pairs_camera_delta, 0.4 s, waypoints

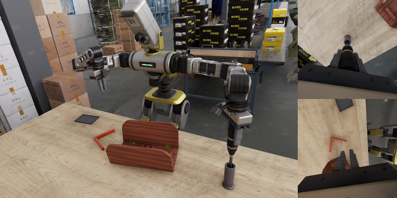R -265 -61 1157, 10 90 43, 51 -42 75, 14. L 302 139 719, 10 90 43, -14 -42 90, 37. Base. Camera 1462, -10 -90 -43

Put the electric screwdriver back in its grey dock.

R: position x=+0 y=+0 z=+0 | L: position x=+5 y=+51 z=+25 rotation rx=+0.0 ry=-0.1 rz=+0.1 grip=-37 | base forward=+0 left=+0 turn_left=+0.0
